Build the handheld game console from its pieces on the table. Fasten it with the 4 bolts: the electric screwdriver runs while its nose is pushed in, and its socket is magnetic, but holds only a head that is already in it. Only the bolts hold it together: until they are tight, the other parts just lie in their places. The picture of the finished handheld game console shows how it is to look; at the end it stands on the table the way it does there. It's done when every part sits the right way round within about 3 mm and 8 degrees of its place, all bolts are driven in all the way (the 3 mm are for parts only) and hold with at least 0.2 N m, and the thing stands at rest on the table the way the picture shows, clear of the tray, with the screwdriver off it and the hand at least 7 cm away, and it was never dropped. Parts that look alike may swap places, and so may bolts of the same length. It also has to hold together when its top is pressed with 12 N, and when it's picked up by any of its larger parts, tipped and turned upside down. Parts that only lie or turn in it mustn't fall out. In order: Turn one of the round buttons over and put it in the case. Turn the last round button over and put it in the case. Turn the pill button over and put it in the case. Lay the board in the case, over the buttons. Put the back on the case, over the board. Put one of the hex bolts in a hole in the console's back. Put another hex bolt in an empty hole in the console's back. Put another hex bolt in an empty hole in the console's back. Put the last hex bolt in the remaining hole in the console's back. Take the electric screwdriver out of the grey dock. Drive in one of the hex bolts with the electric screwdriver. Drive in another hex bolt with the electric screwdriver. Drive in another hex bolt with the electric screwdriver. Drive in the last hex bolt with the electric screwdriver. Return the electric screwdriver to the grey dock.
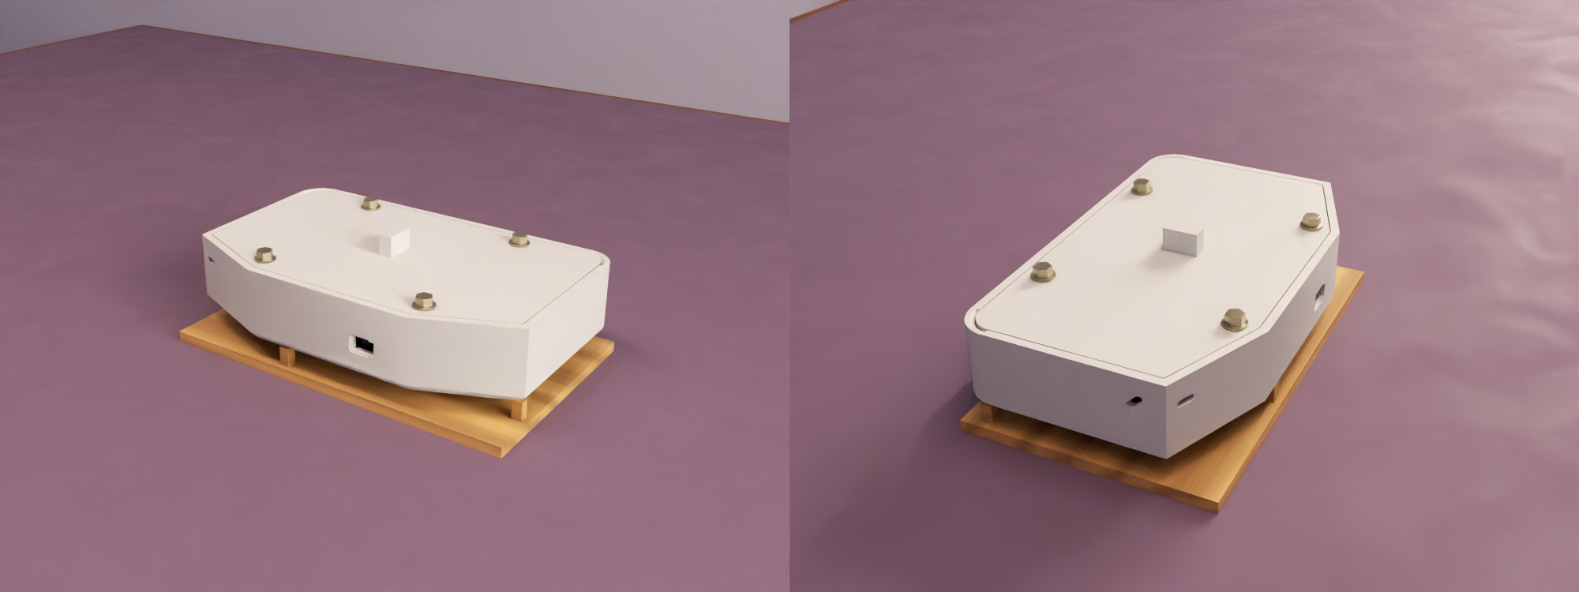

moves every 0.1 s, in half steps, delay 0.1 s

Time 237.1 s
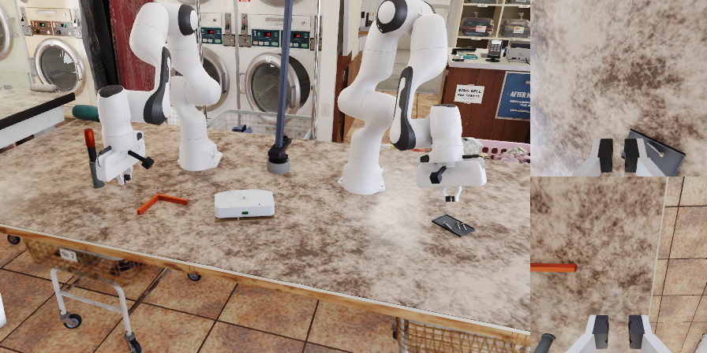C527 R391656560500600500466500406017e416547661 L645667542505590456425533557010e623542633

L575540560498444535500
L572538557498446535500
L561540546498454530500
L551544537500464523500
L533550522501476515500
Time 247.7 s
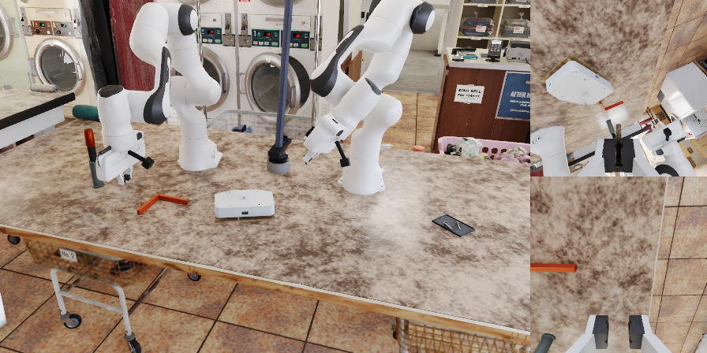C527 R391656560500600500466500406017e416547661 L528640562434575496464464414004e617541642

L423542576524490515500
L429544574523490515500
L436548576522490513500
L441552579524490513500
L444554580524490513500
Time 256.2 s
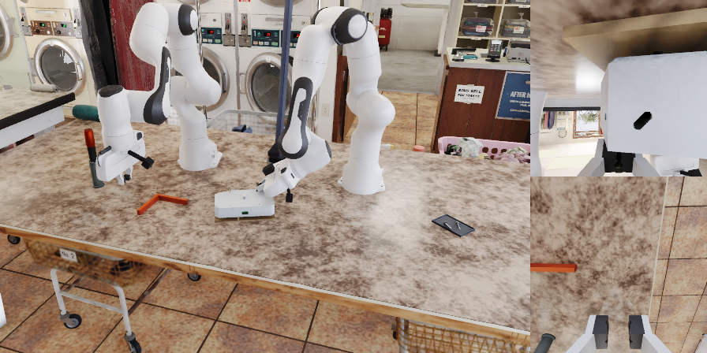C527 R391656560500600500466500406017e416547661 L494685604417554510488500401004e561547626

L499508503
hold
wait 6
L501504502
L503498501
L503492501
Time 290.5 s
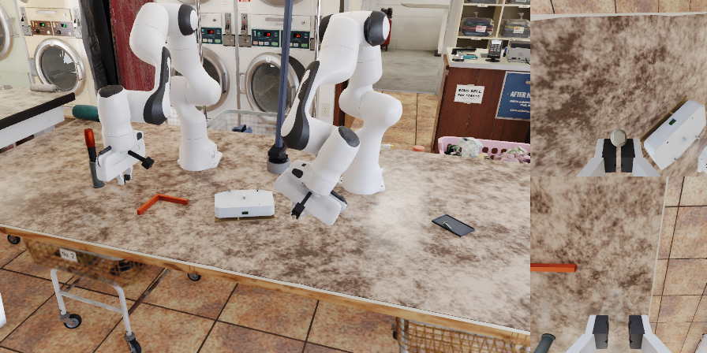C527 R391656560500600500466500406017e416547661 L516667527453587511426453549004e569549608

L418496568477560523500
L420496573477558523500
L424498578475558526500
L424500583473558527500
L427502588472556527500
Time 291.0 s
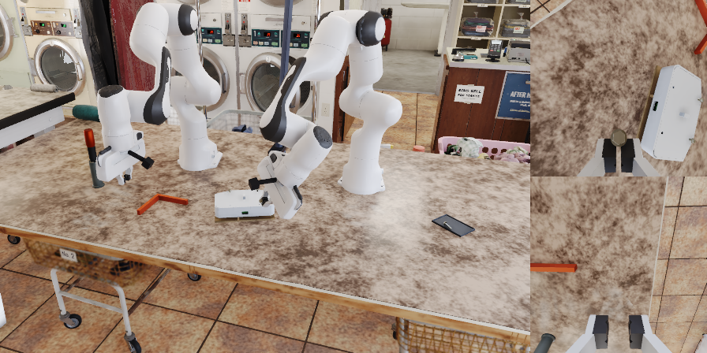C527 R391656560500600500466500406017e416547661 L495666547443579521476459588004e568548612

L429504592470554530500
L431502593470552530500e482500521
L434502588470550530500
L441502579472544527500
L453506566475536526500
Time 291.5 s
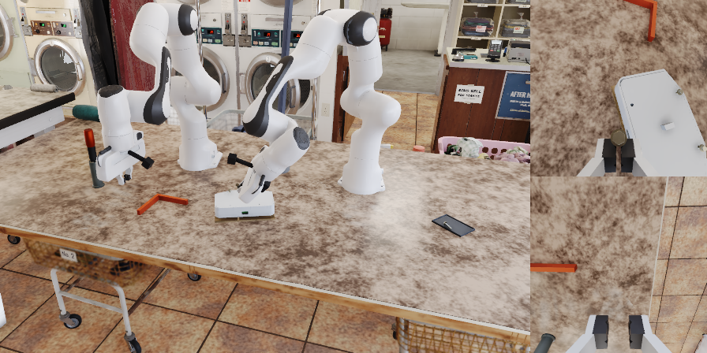C527 R391656560500600500466500406017e416547661 L477667570435570529528486595004e564548617

L467520550481526519500
L480538533488518513500
L490554519494510506500
L495556508
L498550501501500502500
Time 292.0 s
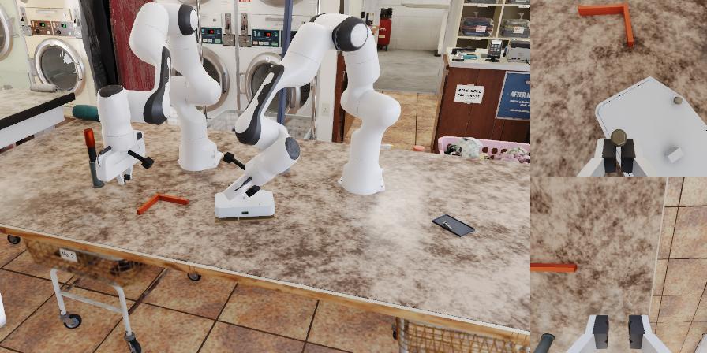C527 R391656560500600500466500406017e416547661 L472677579432566532543500590004e556553614

L499536498
L499518498500500500500
hold
hold
hold
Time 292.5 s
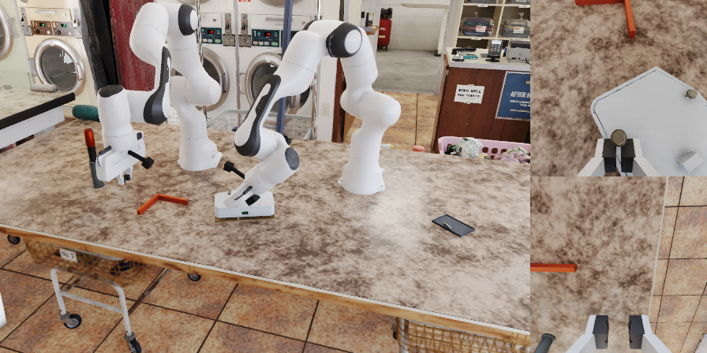C527 R391656560500600500466500406017e416547661 L471682578432566533543500590004e554556612

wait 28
L500506500
L500512500502502499500
L498516501
L497516499503500501500
L498512501
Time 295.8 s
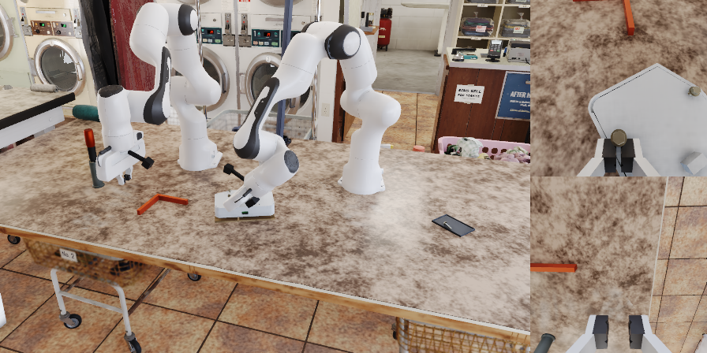C527 R391656560500600500466500406017e416547661 L471685578432565534544499590004e552558611

L499506498
hold
L502504499
L503504501
L501504504
hold
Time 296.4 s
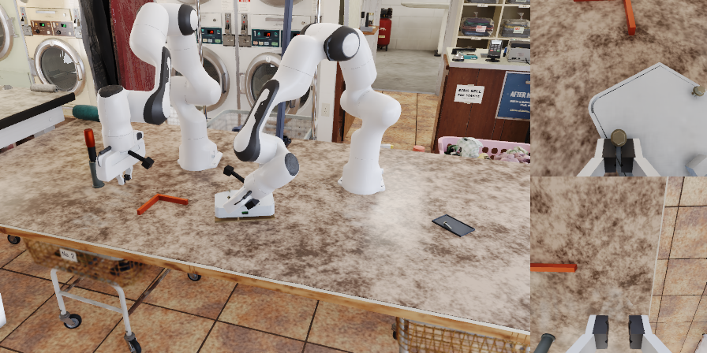C527 R391656560500600500466500406017e416547661 L471685578432565534544499590004e552558610

L499504504
L497504503
hold
L496504501
L497504499
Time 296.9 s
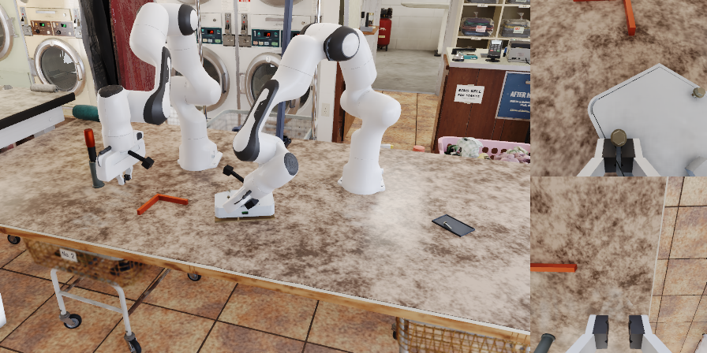C527 R391656560500600500466500406017e416547661 L470685578432565534544499590004e551558610

L499504498
L501504497
L503504497
L506504498
hold
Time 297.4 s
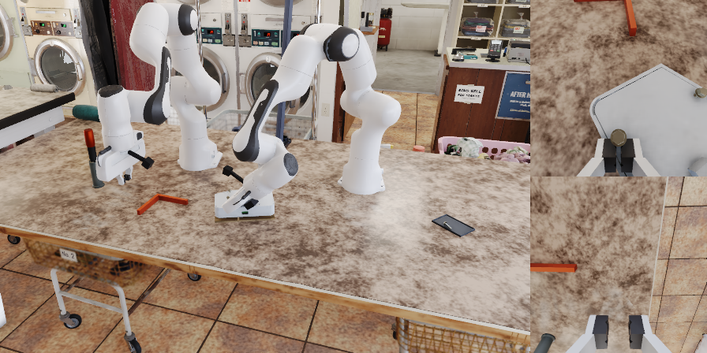C527 R391656560500600500466500406017e416547661 L470685578432564534544499590004e551558610

hold
hold
hold
L501504502
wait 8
L503502501
L503488501
L504472499
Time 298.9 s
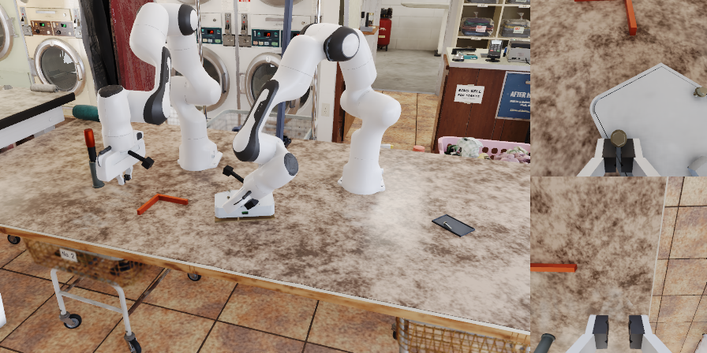C527 R391656560500600500466500406017e416547661 L471685578432565534544499590004e552558610

L503458497501500497500
L506458494503498497500
L517470483507490491500
L532484470514480484500
L548492455520470480500
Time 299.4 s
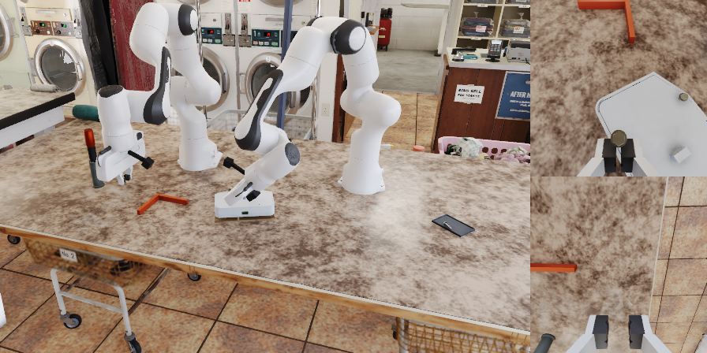C527 R391656560500600500466500406017e416547661 L474677575433567533538493592004e558553613

L561494446525464476500
L574496439528458473500
L579500437529452468500
L583500434529448468500
L584500432530446470500
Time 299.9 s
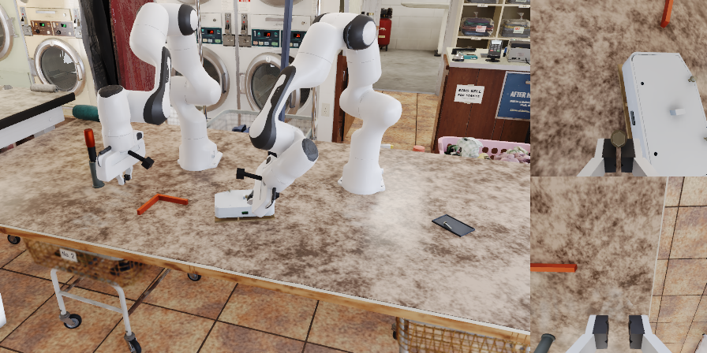C527 R391656560500600500466500406017e416547661 L492676560440575526496464593004e565550612

L586498433528444471500
L585498442526444472500
L583498447525444474500e515494501
L584498451523442477500
L588496455523440477500
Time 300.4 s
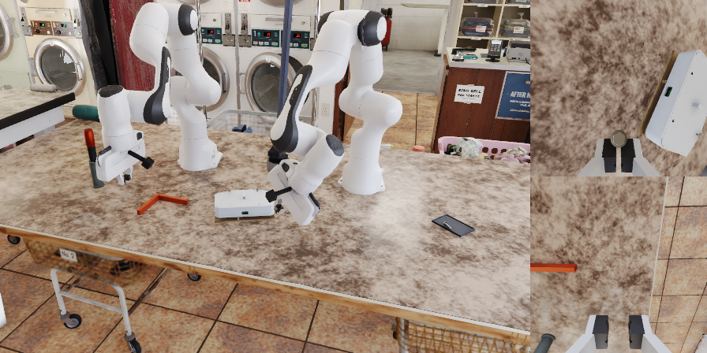C527 R391656560500600500466500406017e416547661 L514675544448584517442451565004e570548611

L591496459522440477500
L589496459520438480500
L588498462519438481500
L588498466517440483500
L588500473514442484500
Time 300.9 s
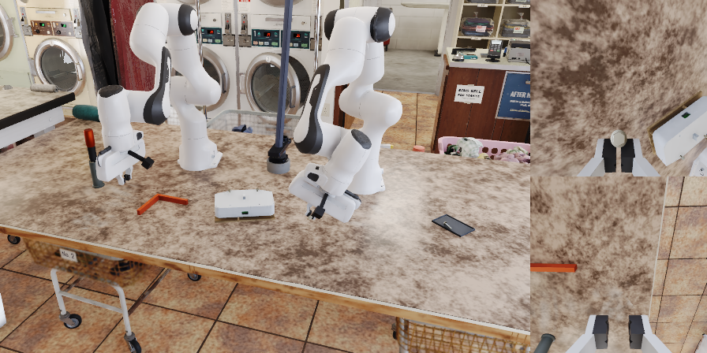C527 R391656560500600500466500406017e416547661 L536674534457590507411457517004e575546611

L590502478512442485500
L589506483512440487500
L591506488511436490500
L595504491511434490500
L593502494509434490500
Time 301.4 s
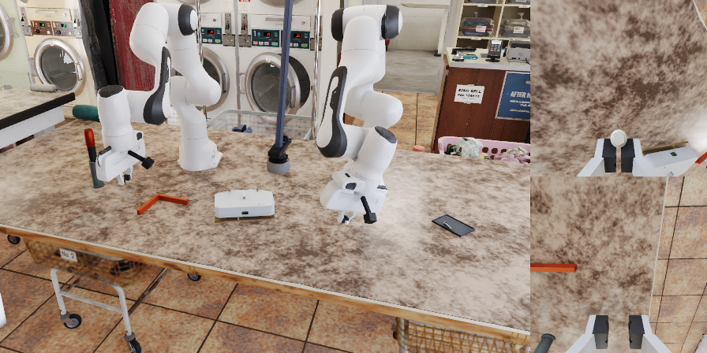C527 R391656560500600500466500406017e416547661 L563675528468595496416470455004e582544611

L590504495507434491500
L589506500506432494500e507498502
L589506504504432494500
L588506509502434495500
L587504511501434497500
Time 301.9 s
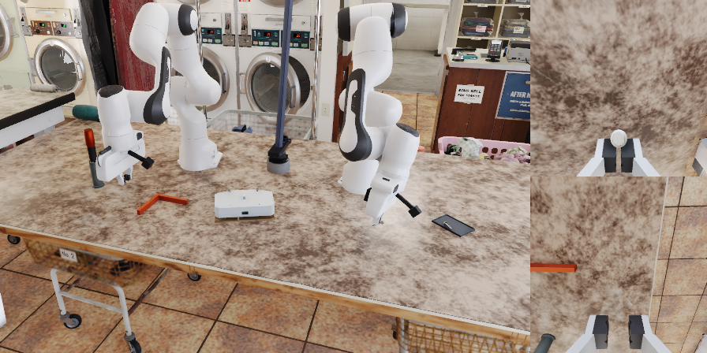C527 R391656560500600500466500406017e416547661 L585676528479597487453478414004e584544611

L582506515500436500500
L579506518498438501500
L578506523496436501500
L579506525494434502500
L581510530495434504500
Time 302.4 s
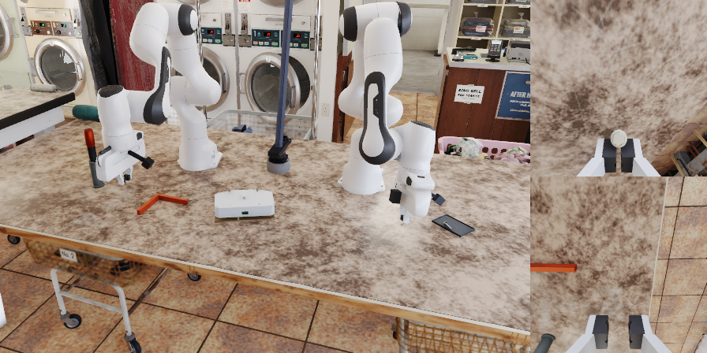C527 R391656560500600500466500406017e416547661 L609677533490596475517477404004e588543611

L582512534494434506500
L579512537490432508500
L571512538489434510500
L570510541490434512500e501506485
L571508544488434513500
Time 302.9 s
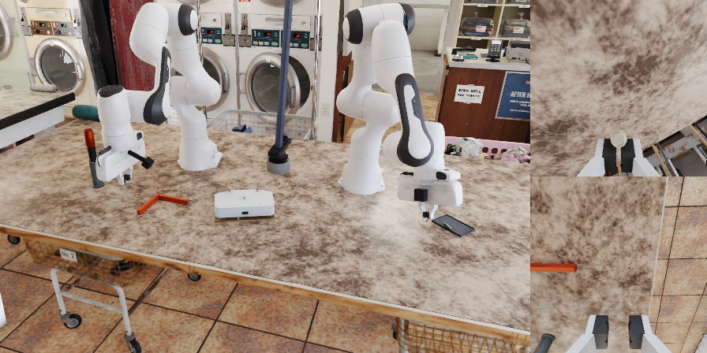C527 R391656560500600500466500406017e416547661 L628680541501594465567473431004e590545608

L566508548484436514500
L561510552483438517500
L559512553481438519500
L559510553481438519500
L561510550479440518500
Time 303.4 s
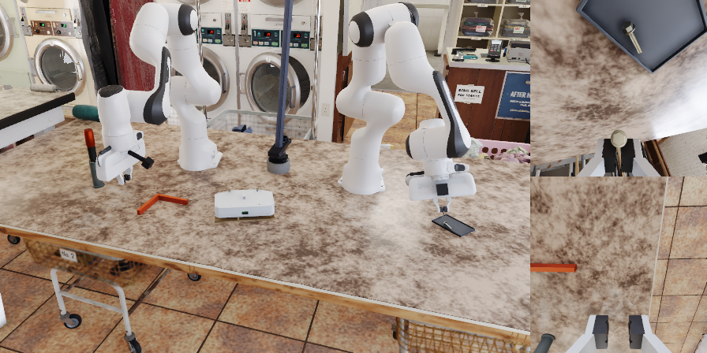C527 R391656560500600500466500406017e416547661 L645682554512589455597479485004e594545606

L559510547477442519500
L551518541481452518500
L539528533484464514500
L524540519490478508500
R500500500 L510548511495490504500
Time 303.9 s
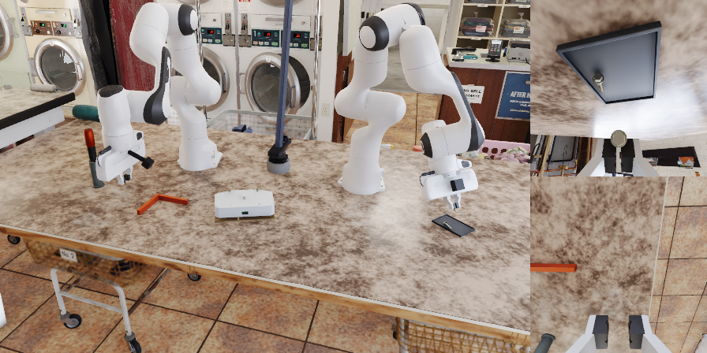C527 R391656560500600500466500406017e416547661 L659687566521583448594498534004e599547602

L502544506
L499532504500500500500
L496522501
L498518501
L499514498
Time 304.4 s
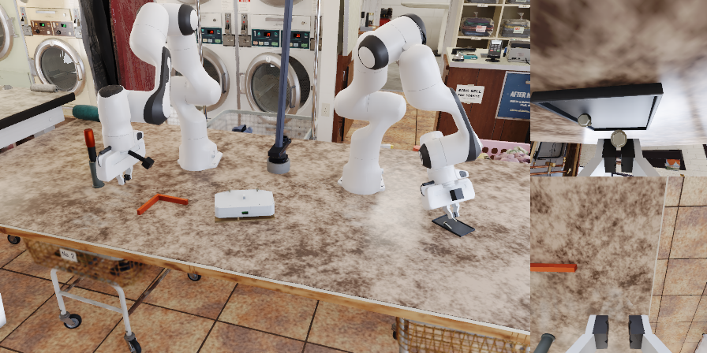C527 R391656560500600500466500406017e416547661 L660698568522582447592500539004e595556587

L502514499
hold
L500504500
hold
hold
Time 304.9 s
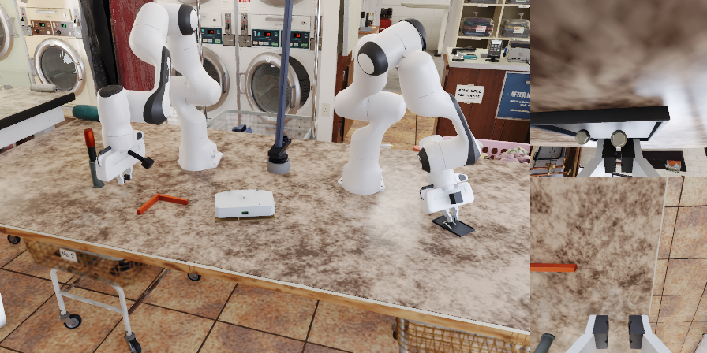C527 R391656560500600500466500406017e416547661 L660700567522582447592500539004e595558585

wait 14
L500500500500500500514
L500500500500500500508
hold
hold
L501492502
L501476502
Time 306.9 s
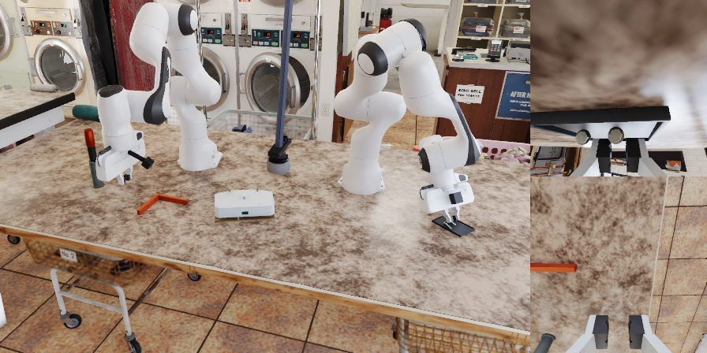C527 R391656560500600500466500406017e416547661 L660699567522582447592500539012e595558586

L501464502501504497500
L500460500506510494500
L499466498512524487500e491476535
L499478496519538481503
L501486496523550475500
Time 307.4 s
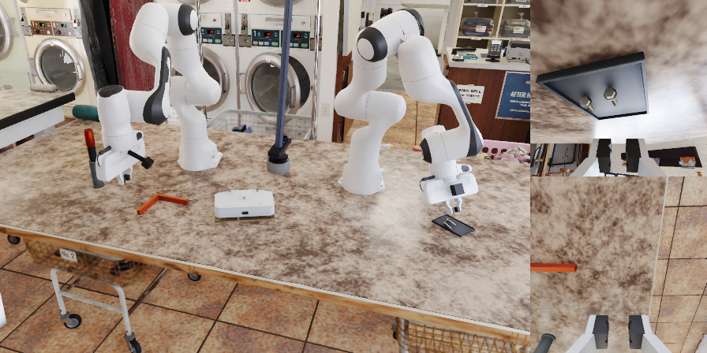C527 R391656560500600500466500406017e416547661 L660691567521584450597489522012e595551595

L501486496524554472500
L501482496525556474495
L499482498523558477500
L499482498522558477500
L497484499522558477500
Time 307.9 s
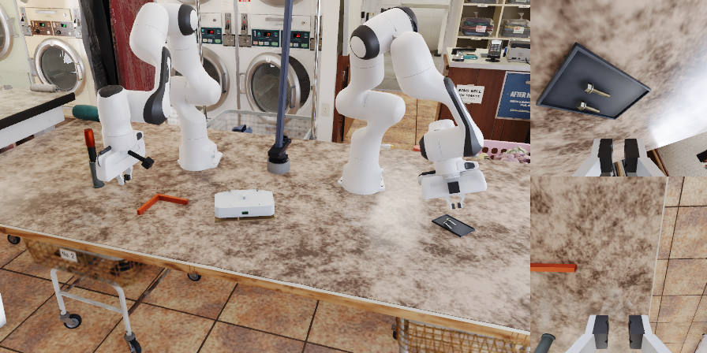C527 R391656560500600500466500406017e416547661 L660686567516590459588468466009e591549598

L499484498522558477500
L499484498522560479500
L499482498521560482500e491492516
L499482498519560482500
L499484498520562484500
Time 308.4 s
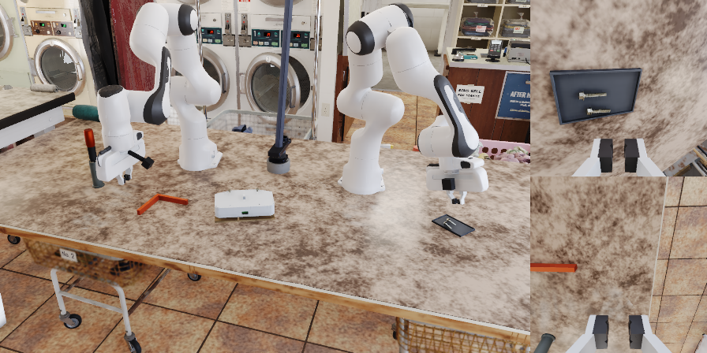C527 R391656560500600500466500406017e416547661 L660681566513594469548466419009e589547602

L498484501520562484500
L498484501519562487500
L499484498517562488500e497490522
L499482498516562490500
L499482498516562490500e469500509
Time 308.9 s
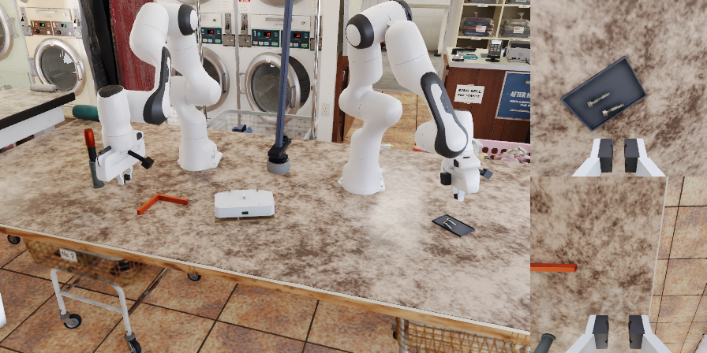C527 R391656560500600500466500406017e416547661 L660678566509597478495478403009e590545608

L499482498516564492500
L499482496516564492500
L499482498515564495500
L499482498514564497500
L502482499514564497500
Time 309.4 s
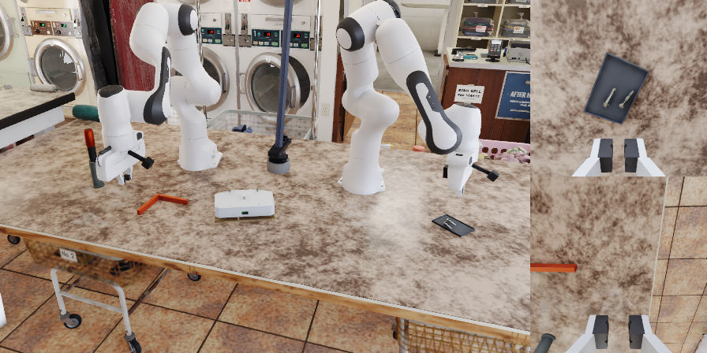C527 R391656560500600500466500406017e416547661 L660673566505599488439494421009e582545609

L499482498513564500500
L499488496513564502500
L499494496511564502500
L499514498510552503500
L500540500507532502500
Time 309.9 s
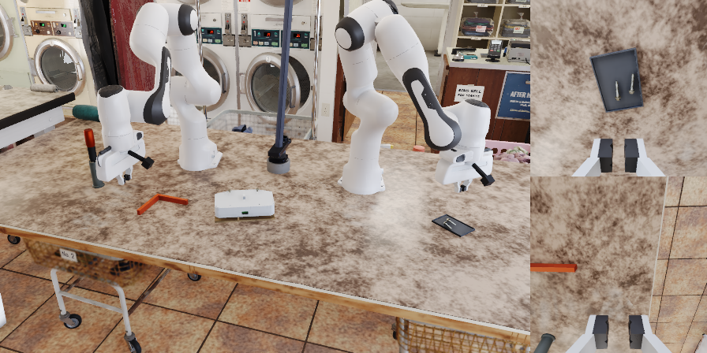C527 R391656560500600500466500406017e416547661 L660670565501600498405500470009e581545611

L500552500503516501500
L499544498
L501528497
hold
L500502500
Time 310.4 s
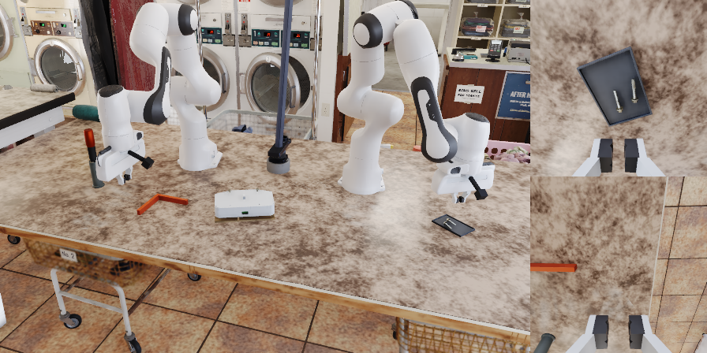C527 R391656560500600500466500406017e416547661 L660680565500600501402500481009e595544607

hold
L500500500
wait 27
L500500500500498500500
L501500502497488499500
L501500502495476498500
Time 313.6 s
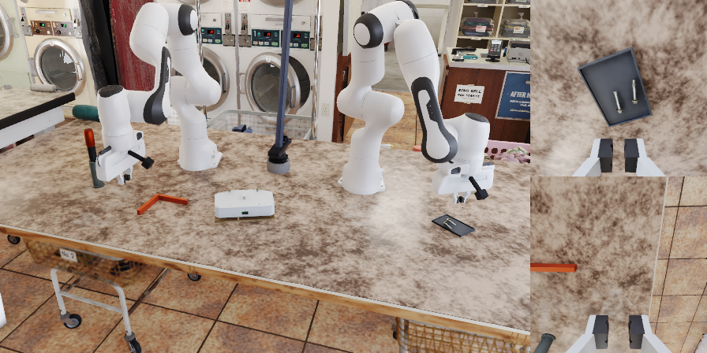C527 R391656560500600500466500406017e416547661 L660680565500600499403500477009e595544607

L499500503493462498500
L497500503491450499500
L498500505489440500500
L498500505489436500500
L500498506487434500500
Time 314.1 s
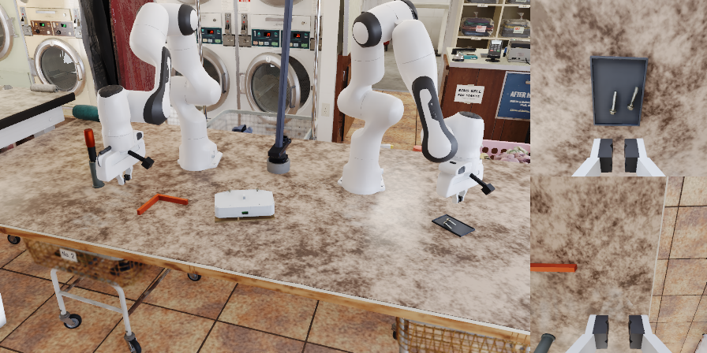C527 R391656560500600500466500406017e416547661 L659680566504600492424497435009e594544608

L500498506485434501500
L498500505484434504500
L497500503485436505500e504498505
L499498504486436507500
L499498504484436508500
